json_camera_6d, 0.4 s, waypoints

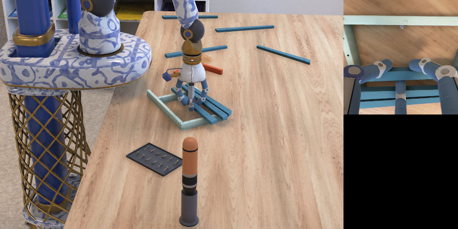R 64 -36 1865, 0 87 48, 6 -48 87, 32, tips 0 -24 147, 21 12 146, -21 12 147. Base. Camera 903, 0 -88 -48
{"arm": {"position": [0.064, -0.036, 1.865], "rotation": [-0.998, -0.024, 0.053, 0.058, -0.484, 0.873], "gripper": 0.032, "thumb": [0.000, -0.024, 0.147], "index": [0.021, 0.012, 0.146], "middle": [-0.021, 0.012, 0.147]}, "base": [0.000, 0.000, 0.000]}

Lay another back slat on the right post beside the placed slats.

{"arm": {"position": [0.061, -0.044, 1.861], "rotation": [-0.988, 0.097, 0.119, 0.046, -0.554, 0.831], "gripper": 0.035, "thumb": [0.000, -0.027, 0.147], "index": [0.023, 0.013, 0.147], "middle": [-0.023, 0.013, 0.147]}, "base": [0.000, 0.000, 0.000]}
